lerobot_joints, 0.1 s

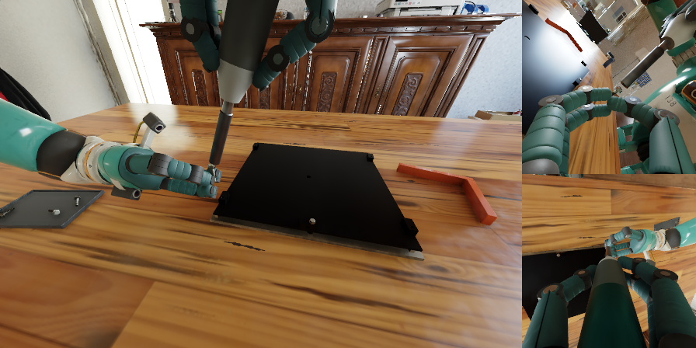R joints 99 52 -59 125 91 -79 20, 380 -1 998, 10 34 -94, 24 91 35, 24, tips 0 -22 145, 12 19 146, -12 19 146. L joints 89 55 -114 90 25 63 171, 387 38 868, -30 -95 -3, -66 18 73, 0, tips 0 6 129, 12 -5 130, -12 -4 130. Torso joints 443. Base. Camera 194 -6 1002, 84 -6 -54, -7 -100 0
{"right_j1.pos": 99.1, "right_j2.pos": 52.2, "right_j3.pos": -59.4, "right_j4.pos": 124.8, "right_j5.pos": 91.0, "right_j6.pos": -79.3, "right_j7.pos": 19.7, "right_grip.pos": 19, "right_thumb_x.pos": 0.0, "right_thumb_y.pos": -21.9, "right_thumb_z.pos": 145.0, "right_index_x.pos": 11.5, "right_index_y.pos": 19.3, "right_index_z.pos": 146.0, "right_middle_x.pos": -11.5, "right_middle_y.pos": 18.5, "right_middle_z.pos": 146.4, "left_j1.pos": 88.9, "left_j2.pos": 55.4, "left_j3.pos": -113.6, "left_j4.pos": 90.0, "left_j5.pos": 25.1, "left_j6.pos": 62.7, "left_j7.pos": 171.4, "left_grip.pos": 0, "left_thumb_x.pos": 0.0, "left_thumb_y.pos": 6.3, "left_thumb_z.pos": 128.6, "left_index_x.pos": 11.5, "left_index_y.pos": -4.9, "left_index_z.pos": 129.8, "left_middle_x.pos": -11.5, "left_middle_y.pos": -4.0, "left_middle_z.pos": 129.7, "t1.pos": 442.6, "forward.pos": 0.0, "left.pos": 0.0, "turn_left.pos": 0.0}

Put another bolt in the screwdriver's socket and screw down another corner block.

{"right_j1.pos": 98.8, "right_j2.pos": 52.1, "right_j3.pos": -59.6, "right_j4.pos": 124.9, "right_j5.pos": 90.6, "right_j6.pos": -79.2, "right_j7.pos": 19.8, "right_grip.pos": 7, "right_thumb_x.pos": 0.0, "right_thumb_y.pos": 1.8, "right_thumb_z.pos": 134.1, "right_index_x.pos": 11.5, "right_index_y.pos": 0.9, "right_index_z.pos": 139.4, "right_middle_x.pos": -11.5, "right_middle_y.pos": 2.5, "right_middle_z.pos": 140.4, "left_j1.pos": 88.9, "left_j2.pos": 55.4, "left_j3.pos": -113.6, "left_j4.pos": 90.0, "left_j5.pos": 25.1, "left_j6.pos": 62.7, "left_j7.pos": 171.4, "left_grip.pos": 0, "left_thumb_x.pos": 0.0, "left_thumb_y.pos": 5.3, "left_thumb_z.pos": 128.2, "left_index_x.pos": 11.5, "left_index_y.pos": -3.7, "left_index_z.pos": 129.4, "left_middle_x.pos": -11.5, "left_middle_y.pos": -2.9, "left_middle_z.pos": 128.7, "t1.pos": 442.8, "forward.pos": 0.0, "left.pos": 0.0, "turn_left.pos": 0.0}
